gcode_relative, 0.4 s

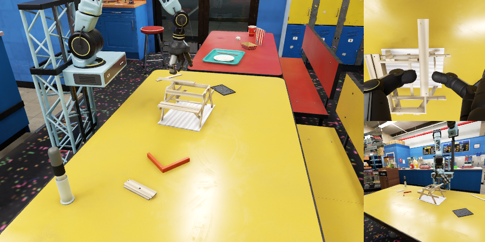R 494 108 213, -7 -1 -100, 29 96 -3, 29, tips 0 -27 158, 30 125 157, 0 25 160, -30 124 157. Base. Camera 729 -1325 729, -13 86 -49, 99 14 -1

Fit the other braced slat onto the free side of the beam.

G91 G1 X1.4 Y-2.1 Z-10.9 A2.5 B-3.6 C3.0 S28.1
